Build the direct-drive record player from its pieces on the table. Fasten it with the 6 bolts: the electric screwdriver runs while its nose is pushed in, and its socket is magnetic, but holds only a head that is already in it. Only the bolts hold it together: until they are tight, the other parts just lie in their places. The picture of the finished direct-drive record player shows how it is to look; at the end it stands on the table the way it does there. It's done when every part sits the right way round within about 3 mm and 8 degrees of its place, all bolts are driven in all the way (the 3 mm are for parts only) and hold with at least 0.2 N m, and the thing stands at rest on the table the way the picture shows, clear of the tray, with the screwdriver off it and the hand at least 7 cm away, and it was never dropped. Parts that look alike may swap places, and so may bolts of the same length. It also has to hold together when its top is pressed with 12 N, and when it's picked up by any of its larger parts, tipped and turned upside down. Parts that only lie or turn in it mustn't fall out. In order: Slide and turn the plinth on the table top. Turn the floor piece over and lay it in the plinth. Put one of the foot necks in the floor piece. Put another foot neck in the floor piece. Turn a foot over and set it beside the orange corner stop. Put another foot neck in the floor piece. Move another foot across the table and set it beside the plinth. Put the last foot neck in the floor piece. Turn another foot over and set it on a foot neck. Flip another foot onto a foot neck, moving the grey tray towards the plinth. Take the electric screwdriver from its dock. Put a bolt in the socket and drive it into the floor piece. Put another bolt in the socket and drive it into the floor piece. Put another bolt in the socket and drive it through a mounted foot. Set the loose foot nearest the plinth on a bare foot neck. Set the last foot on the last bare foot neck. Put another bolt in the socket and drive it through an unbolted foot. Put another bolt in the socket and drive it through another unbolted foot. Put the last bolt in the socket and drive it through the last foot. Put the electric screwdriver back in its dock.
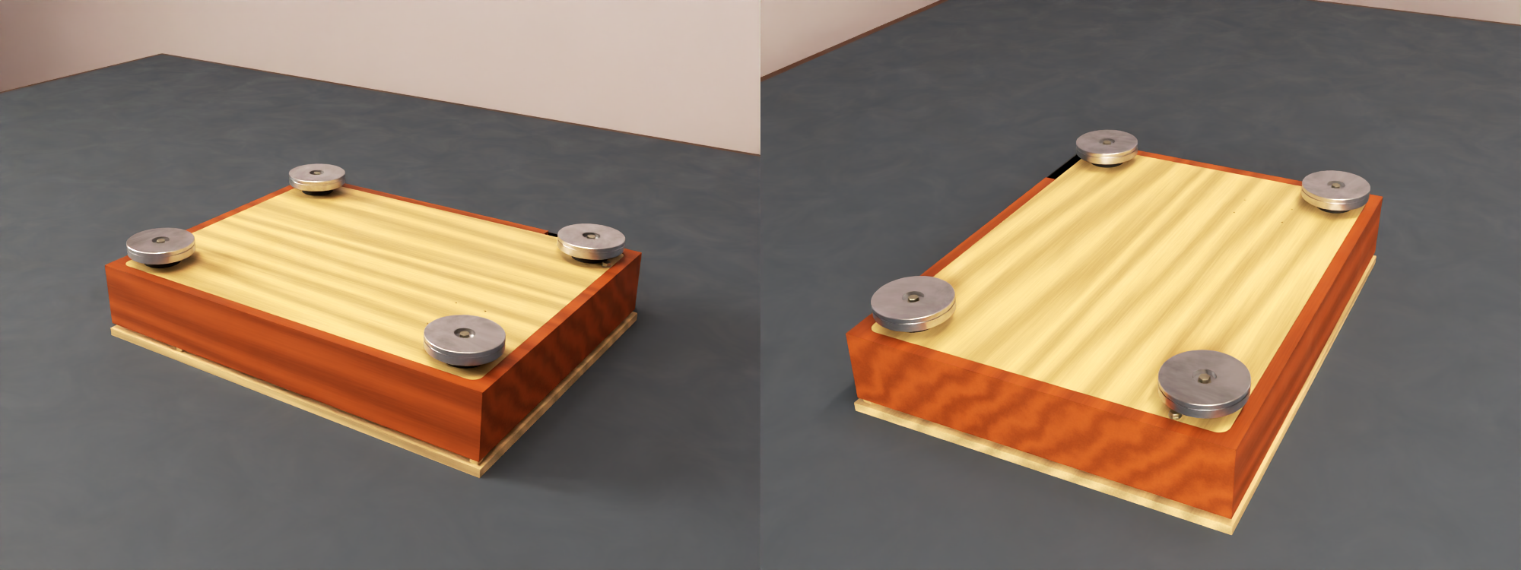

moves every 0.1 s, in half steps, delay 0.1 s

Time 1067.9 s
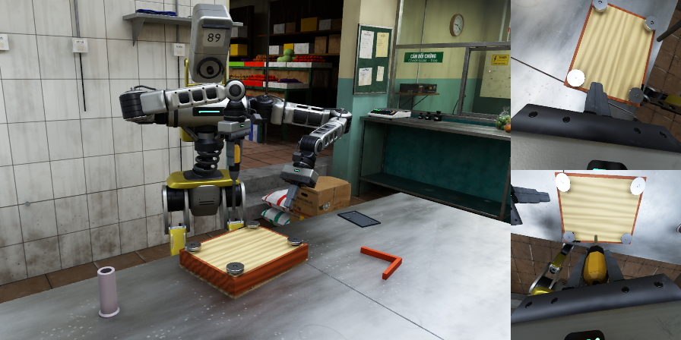C515 R488574544500600500451500413031e417532544 L532610551472585455415500553000e584552637

L554496512508432497500
L551496511504432499500e502492511
L536496507502448499500
L516498502
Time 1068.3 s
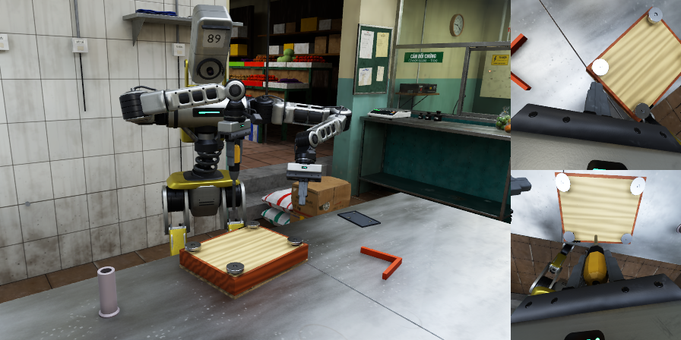C515 R488575544500600501451501413031e417533544 L543609553495586450400500510000e585551640

hold
L500500500500500500500
L500500500
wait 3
R503498501 L502500503 B500500506
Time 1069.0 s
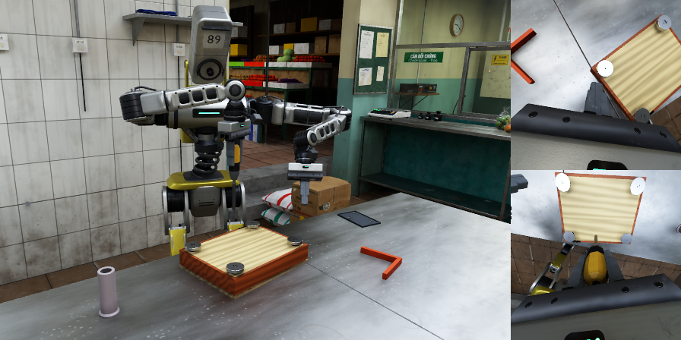C515 R488574544500600500451500413031e417533544 L543609553496586450400500508000e585551640

R509498503500498500500 L509500510500496500500 B500500518
R527498511500492500500 L523500523500492500500 B500500534
R538498518500488500500 L535500537500490500500 B500500549
R542498520498488501500 L535500544500488500500 B500500560
